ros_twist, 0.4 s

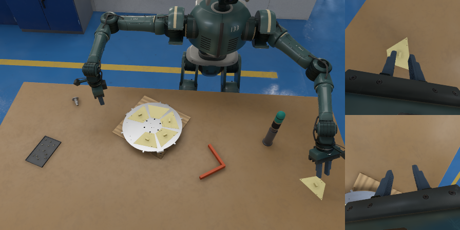R 335 -570 95, -4 0 -100, -93 -37 4, 44. L 678 438 98, 47 18 -87, 36 -93 0, 28. Base. Camera 1233 -150 1173, -60 -4 -80, -7 100 0

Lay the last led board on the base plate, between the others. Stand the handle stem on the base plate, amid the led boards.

right_twist: {linear: {x: -0.039, y: -0.185, z: 0.004}, angular: {x: -0.29, y: 0.16, z: -1.55}}
right_gripper: {position: 0.044}
left_twist: {linear: {x: 0.000, y: 0.000, z: 0.001}, angular: {x: 0.00, y: 0.00, z: 0.00}}
left_gripper: {position: 0.038}
cmd_vel: {linear: {x: 0.000, y: 0.000}, angular: {z: 0.000}}
